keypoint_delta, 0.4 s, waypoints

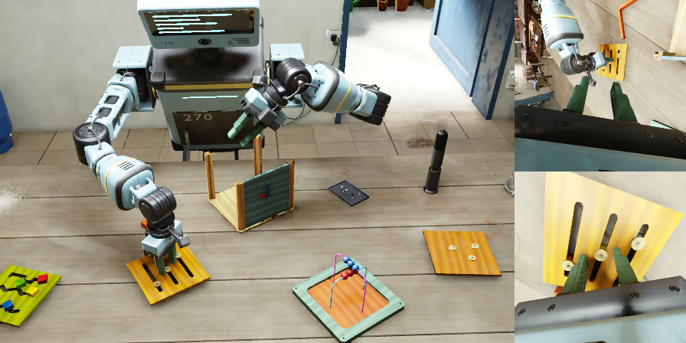R -262 1011 1020, 0 100 0, -46 0 -89, 38. L -61 693 1148, -67 71 -20, 68 70 21, 34. Base. Camera 1049, -1 57 82, 100 2 0

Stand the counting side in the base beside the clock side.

R500508501499501500499501500 L500500500500500500500500500
